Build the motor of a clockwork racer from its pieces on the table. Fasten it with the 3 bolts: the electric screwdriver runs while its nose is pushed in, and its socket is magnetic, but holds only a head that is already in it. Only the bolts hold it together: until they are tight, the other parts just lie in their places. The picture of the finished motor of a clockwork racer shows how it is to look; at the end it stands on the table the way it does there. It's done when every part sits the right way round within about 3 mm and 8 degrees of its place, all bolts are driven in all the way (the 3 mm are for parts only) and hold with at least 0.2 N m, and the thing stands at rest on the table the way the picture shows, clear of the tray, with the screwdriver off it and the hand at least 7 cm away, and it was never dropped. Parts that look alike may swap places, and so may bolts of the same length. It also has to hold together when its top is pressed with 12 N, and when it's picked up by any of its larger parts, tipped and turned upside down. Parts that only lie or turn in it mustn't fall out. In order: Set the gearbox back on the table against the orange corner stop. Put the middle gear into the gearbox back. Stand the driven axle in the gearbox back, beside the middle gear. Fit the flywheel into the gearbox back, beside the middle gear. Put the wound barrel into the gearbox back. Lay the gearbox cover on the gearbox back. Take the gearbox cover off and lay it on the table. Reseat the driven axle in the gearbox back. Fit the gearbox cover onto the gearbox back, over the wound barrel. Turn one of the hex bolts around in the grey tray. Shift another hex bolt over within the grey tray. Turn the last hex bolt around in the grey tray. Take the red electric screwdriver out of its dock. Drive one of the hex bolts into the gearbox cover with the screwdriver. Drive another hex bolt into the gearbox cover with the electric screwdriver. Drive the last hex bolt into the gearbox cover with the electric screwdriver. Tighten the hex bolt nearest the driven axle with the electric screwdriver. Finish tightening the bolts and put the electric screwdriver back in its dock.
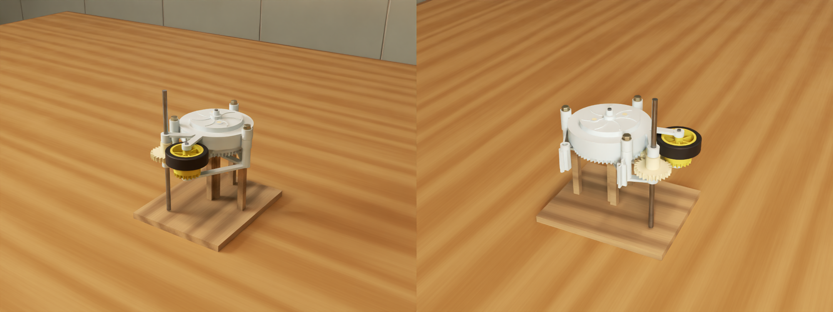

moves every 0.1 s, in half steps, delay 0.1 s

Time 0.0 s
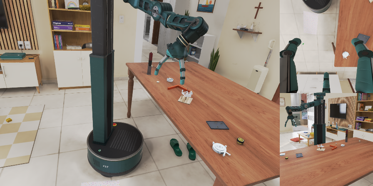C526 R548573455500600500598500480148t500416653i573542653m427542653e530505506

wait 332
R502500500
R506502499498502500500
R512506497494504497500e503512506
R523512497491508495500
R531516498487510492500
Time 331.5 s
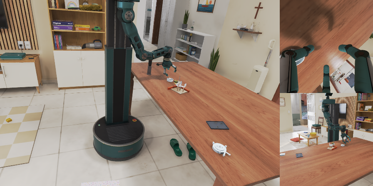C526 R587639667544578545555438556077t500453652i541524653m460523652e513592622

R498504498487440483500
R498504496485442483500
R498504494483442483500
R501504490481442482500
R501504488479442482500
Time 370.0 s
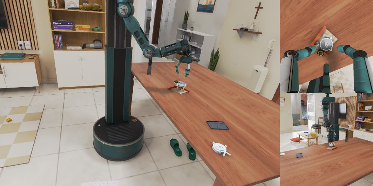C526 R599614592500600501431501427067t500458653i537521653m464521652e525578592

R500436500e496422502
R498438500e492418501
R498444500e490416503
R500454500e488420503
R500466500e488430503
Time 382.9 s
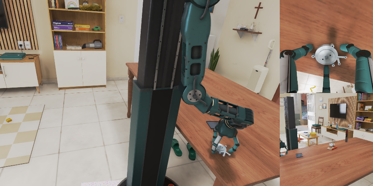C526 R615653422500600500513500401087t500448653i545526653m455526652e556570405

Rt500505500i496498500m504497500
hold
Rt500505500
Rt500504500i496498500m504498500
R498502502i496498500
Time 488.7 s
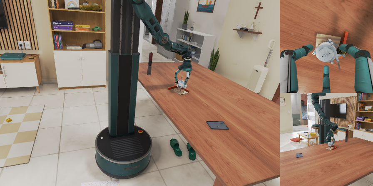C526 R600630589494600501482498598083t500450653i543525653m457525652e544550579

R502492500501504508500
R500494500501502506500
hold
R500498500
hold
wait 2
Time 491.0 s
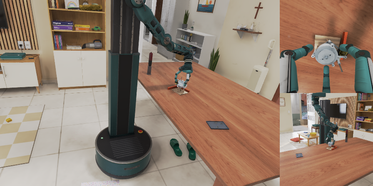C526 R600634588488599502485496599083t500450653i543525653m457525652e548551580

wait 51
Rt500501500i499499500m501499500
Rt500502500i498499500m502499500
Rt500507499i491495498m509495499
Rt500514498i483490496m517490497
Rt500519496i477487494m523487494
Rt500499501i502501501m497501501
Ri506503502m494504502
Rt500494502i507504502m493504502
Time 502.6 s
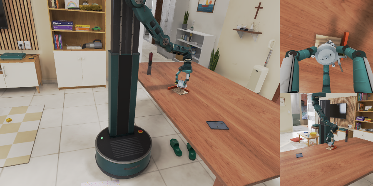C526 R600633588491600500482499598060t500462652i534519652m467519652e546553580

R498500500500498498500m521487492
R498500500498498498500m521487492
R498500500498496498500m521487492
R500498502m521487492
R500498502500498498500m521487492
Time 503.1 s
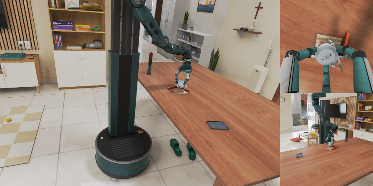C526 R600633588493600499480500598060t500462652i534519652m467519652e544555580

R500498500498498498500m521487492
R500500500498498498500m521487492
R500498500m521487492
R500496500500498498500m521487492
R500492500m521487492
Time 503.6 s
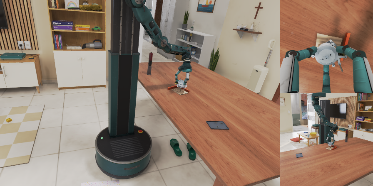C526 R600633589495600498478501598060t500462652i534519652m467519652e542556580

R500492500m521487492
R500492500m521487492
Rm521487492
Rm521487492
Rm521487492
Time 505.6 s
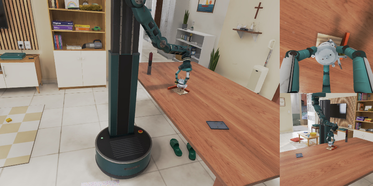C526 R600631589495600498477501597060t500462652i534519652m467519652e541557579

Ri479487492m520487492
Ri479487492m520487492
Ri479487492m520487492
Ri479487492m520487492
Ri479487492m520487492
Ri479487492m520487492
Ri479487492m520487492
Ri479487492m520487492
Ri479487492m520487492
Ri479487492m520487492
Ri479487492m520487492
Ri479487492m520487492
Ri479487492m520487492
Ri479487492m520487492
Ri479487492m520487492
Ri479487492m520487492
Ri479487492m520487492
Ri479487492m520487492
Ri479487492m520487492
Ri479487492m520487492
Ri479487492m520487492
Ri479487492m520487492
Ri479487492m520486492
Ri479486492m520486492
Ri479486492m520486492
Ri479486492m520486492
Ri479486492m520486492
Ri479486492m520486492
Ri479486492m520486492
Ri479486492m520486492
Ri480486492m520486492
Ri480486492m520486492
Ri480486492m520486492
Ri480486492m520486492
Ri480486492m520486492
Ri480486492m520486492
Ri480486492m520486492
Ri480486492m520486492
Ri480486492m520486492
Ri480486492m520486492
Ri480486492m520486492
Ri480486492m520486492
Ri480486492m520486492
Ri480486492m520486492
Ri480486492m520486492
Ri480486492m520486492
Ri480486492m520486492
Ri480486492m520486492
Ri480486492m520486492
Ri480486492m520486492
Ri480486492m520486492
Ri480486492m520486492
Ri480486492m520486492
Ri480486492m520486492
Ri480486492m520486492
Ri480486492m520486492
Ri480486492m520486492
Ri480486492m520486492
Ri480486492m520486492
Ri480486492m520486492
Ri480486492m520486492
Ri480486492m520486492
Ri480486492m520486492
Ri480486492m520486492
Ri480486492m520486492
Ri480486492m520486492
Ri480485492m520486492
Ri480485492m520486492
Ri480485492m520486492
Ri480485492m520486492
Ri480485492m520486492
Ri480485492m520486492
Ri480485492m520486492
Ri480485492m519486492
Ri480485492m519486492
Ri480485492m519486492
Ri480485492m520486492
Ri480485492m520486492
Ri480485492m520486492
Ri480485492m519486492
Ri480485492m519486492
Ri480485492m519485492
R500498500i480485492m519485492
R500492498i480485492m519485492
R500486498500500502500i480485492m519485492
R500484500i480485492m519485492
R500482500i480485492m519485492
R500482500i480485492m519485492
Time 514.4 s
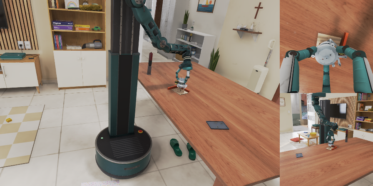C526 R600628589494600498477501597060t500462652i534519652m467519652e541557579

R500484500i480485492m519485492
R500482500i480485492m519485492
R498480500i480485492m519485492
R500478500i480485492m519485492
R500478500i480485492m519485493
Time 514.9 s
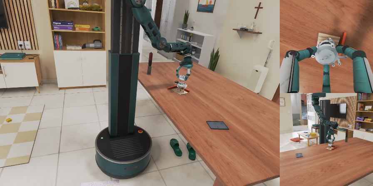C526 R600623589494600498477501597060t500462652i534519652m467519652e540558578

R500486500i480485492m519485493
Ri480485492m519485493
R500498500i480485492m519485493
Ri480485492m519485493
Ri480485492m519485493
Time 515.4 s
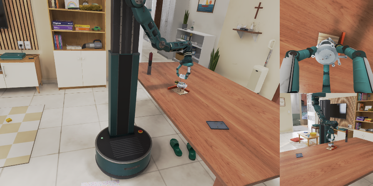C526 R600620589494600498477501597060t500462652i534519652m467519652e540558578

Ri480485492m519485493
Ri480485492m519485493
Ri480485492m519485493
Ri480485492m519485493
Ri480485492m519485493
Ri480485492m519485493
Ri480485492m519485493
Ri480485492m519485493
Ri480485492m519485493
Ri480485492m519485493
Ri480485492m519485493
Ri480485492m519485493
Ri480485492m519485493
Ri480485492m519485493
Ri480485492m519485493
Ri480485492m519485493
Ri480485492m519485493
Ri480485492m519485493
Ri480485492m519485493
Ri480485492m519485493
Ri480485492m519485493
Ri480485492m519485493
Ri480484492m519485493
Ri480484492m519485493
Ri480484492m519485493
Ri480484492m519485493
Ri480484492m519485493
Ri480484492m519485493
Ri480484492m519485493
Ri480484492m519485493
Ri480484492m519485493
Ri480484492m519485493
Ri480484492m519485493
Ri480484492m519485493
Ri480484492m519485493
Ri480484492m519485493
Ri480484492m519485493
Ri480484492m519485493
Ri481484492m519485493
Ri481484492m519485493
Ri480484492m519485493
Ri480484492m519485493
Ri481484492m519485493
Ri481484492m519485493
Ri481484492m519485493
Ri481484492m519485493
Ri481484492m519485493
Ri481484492m519485493
Ri481484492m519485493
Ri481484492m519485493
Ri481484492m519485493
Ri481484492m519485493
Ri481484492m519484493
Ri481484492m518484493
Ri481484492m518484493
Ri481484492m519484493
Ri481484492m519484493
Ri481484492m519484493
Ri481484492m519484493
Ri481484492m518484493
Ri481484492m518484493
Ri481484492m519484493
Ri481484492m519484493
Ri481484492m518484493
Ri481484492m518484493
Ri481484492m518484493
Ri481484492m518484493
Ri481484492m518484493
Ri481484492m518484493
R500496500i481484492m518484493
R498486496i481484492m518484493
R497480490i481484492m518484493
R494480481i481484492m518484493
R489486467500500498500i481484492m518484493
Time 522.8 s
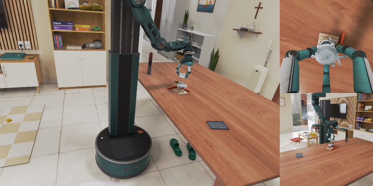C526 R600618588494600498477501597060t500462652i533519652m467519652e539558578

R483498446i481484492m518484493
R476514432500500498500i481484492m518484493
R470532425500500496500i481484492m518484493
R466546427i481484492m518484493
R464554431500500498500i481484492m518484493
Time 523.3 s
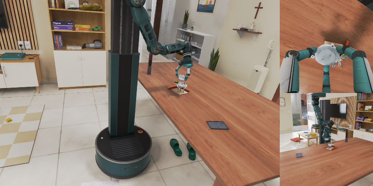C526 R594620573497600498477501597059t500462652i533519652m467519652e530566569

R465562439500500498500i481484492m518484493
R465568445500500496500i481484492m518484493
R468568451i481484492m518484493
R471564459500500498500i481484492m518484493
R477556470i481484492m518485493
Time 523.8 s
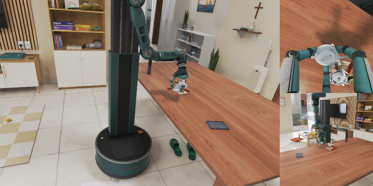C526 R585637556499600499477501597058t500464652i533519652m467519652e518572561

R482546480i481484492m518485493
R489534487500500498500i481484492m518485493
R495526494i481484492m518485493
R498518496i481484492m518485493
R500516498i481484492m518485493
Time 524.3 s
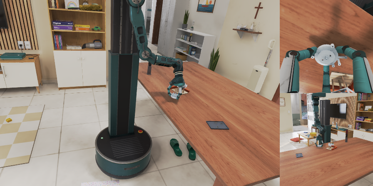C526 R581649551500600500477500597058t500464652i533519652m467519652e514573559

R498516498i481484492m518485493
R500516500i481484492m518485493
R500512500i481484492m519485493
R500506500i481484492m519485492
Ri481484492m519485492
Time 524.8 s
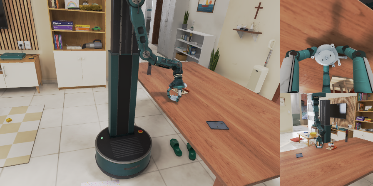C526 R581653551500600500477500597058t500464652i533519652m467519652e516572559

Ri481484492m519485492
Ri481484492m518485493
R500500500i481484492m518485493
Ri481484492m518485493
Ri481484492m519485493
Ri481484492m519485493
Ri481484492m519485493
Ri481484492m519485492
Ri481485492m519485492
Ri481485492m519485493
Rt500514496i480485492m519485493
Ri480485492m519485492
Ri481485492m519485492
Ri481485492m519485492
Ri480485492m519485493
Ri480485492m519485493
Ri480485492m519485492
Ri480485492m519485492
Ri480485492m519485492
Ri480485492m519485492
Ri480485492m519485492
Ri480485492m519485492
Ri480485492m519485492
Ri480485492m519485492
Ri480485492m519485492
Ri480485492m519485492
Ri480485492m519485492
Ri480485492m519485492
Ri480485492m519485492
Ri480485492m519485492
Ri480485492m519485492
Ri480485492m519485492
Ri480485492m519485492
Ri480485492m519485492
Ri480485492m519485492
Ri480485492m519485492
Ri480485492m519485492
Ri480485492m519485492
Ri480485492m519485492
Ri480485492m519485492
Rt500509498i487490496m513490496
Rt500502499i497498499m503498499
Rt500499500i501500500m499500500
Rt500499500i501501500m499501500
Rt500498500i501501500m499501500
Rt500498500i502501500m498501500
Rt500492500i506503500m494503500
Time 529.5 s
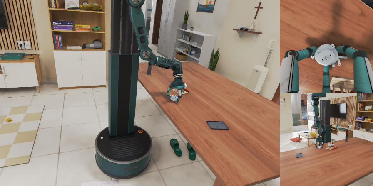C526 R581653551500600500477500597063t500461652i535520652m465520652e516572559

hold
hold
hold
R500496500
R500482500t500499501
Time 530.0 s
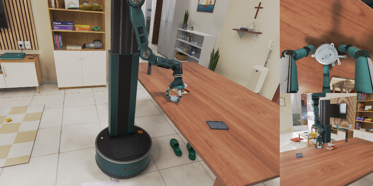C526 R581653551500600500477500597076t500454652i541523652m460523652e516572559

R500468500
R500462502502502500500
R502462504504504498500t500504500i497498501m503498501
R505462508507510493500t500510500i492495501m508495501
R509462515513520487500t500512499i490494500m510494500
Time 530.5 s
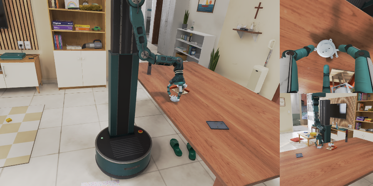C526 R581644551502600502480499598074t500455653i540523652m461523652e513573558

R514464523522532482500t500512500i489494500m511494500
R518466530526540478500t500512500i489494500m511494500
R519468534528546478500t500508500i493496500m507496500
R519468534530548479500t500506499i493496498m508496498
R519468534530550480500t500512496i485491494m516491494
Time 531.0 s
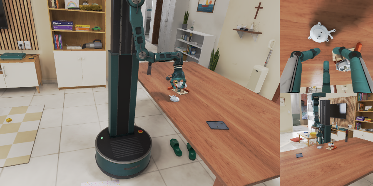C526 R586634559524595519512478597041t500472652i526515653m475514653e510574558

R519468534530550482500t500517493i478487489m522487489
R519470532529550484500t500516493m519489490
R519472532529552486500t500493504i508505505m491505505
R518472530529554490500t500487506
R518474530529554492500
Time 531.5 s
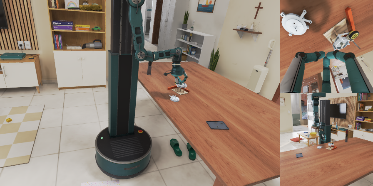C526 R592626569549583525549450571012t500483649i512507648m489506648e507574557

R518476530529554494500m493504502
R516478529528556498500
R514480527526556502500
R514480527526554504500
R512484527526554506500
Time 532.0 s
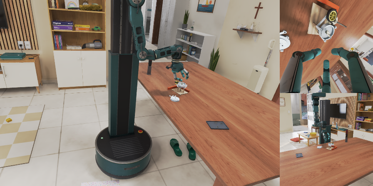C526 R596620576562577516572437528034t500475652i522513653m478513652e510574559

R512486527525556508500
R510488529525556512500
R510488529523554516500
R508490529522554520500
R505492531522554522500
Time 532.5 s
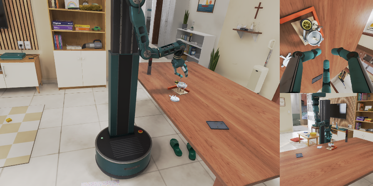C526 R599616584557582500578446468034t500475652i522513653m478513652e516572561

R505494531522552524500
R504496528520550528500
R501496530519550532500
R501498532519548534500
R499500532517546536500
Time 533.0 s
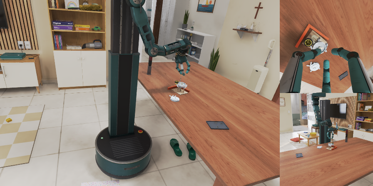C526 R600615593532595494561475425034t500474652i522513653m478513652e528568565

R499502530515542535500
R500506528511534531500
R498512522508526525500
R499520516507516517500
R499522508505508508500
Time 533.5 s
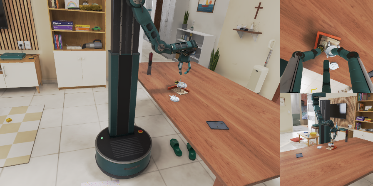C526 R598617600502600499537498407034t500474652i522513653m478513652e539561568

R498514502
R500504500500500500500
hold
R500498500500500500500
hold
hold
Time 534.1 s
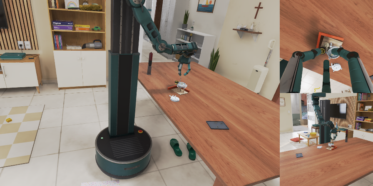C526 R598619601500600500535500406034t500474652i522513653m478513652e541560568

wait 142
R500506500t500501500i499499500m501500500
R498518500t500505499i494496498m506497498
R498526500t500509497i488493495m512493495
R500532502t500513495i483490492m517490492
R500530502t500498501i503502502m497502502
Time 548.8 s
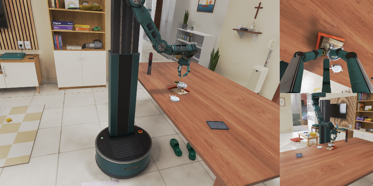C526 R598624601499600500535500406019t500481651i514508650m485509650e541560568

R500524500
R500516498
hold
Ri502501500
Rt500501500i498499500m502499500
Rt500505500i495497500m505497500
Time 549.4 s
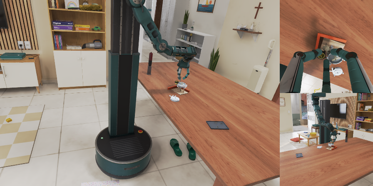C526 R598628601500600500535500406029t500477652i520511653m480512653e542559568

hold
Rt500505500i495497500m505497500
Rt500505500i495497500m505497500
Rt500505500i495497500m505497500
Rt500505500i495497499m505497499
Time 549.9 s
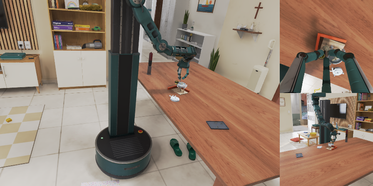C526 R598628601500600500535500406017t500483652i514508653m485509653e542559568

Rt500505500i494497499m505497499
Rt500505500i495497500m505497500
Rt500505500i496498500
Rt500505500i496498500m504498500
Rt500503498i495497497m504497497
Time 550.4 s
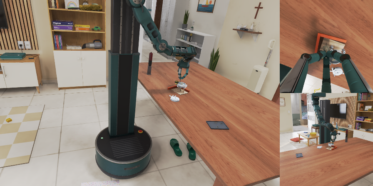C526 R598628601500600500535500406002t500490653i507504653m492505653e542559568

Rt500507495i489494492m511494492
Rt500512492i483490488m516491488
Ri484491489
hold
Ri486492490
